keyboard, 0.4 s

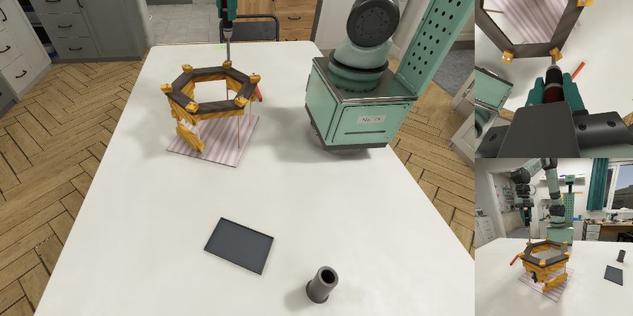R -32 228 825, 0 100 -1, -75 0 66, 30. Camera 584, -1 72 70, 100 1 0

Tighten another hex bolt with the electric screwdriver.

> f3 x30
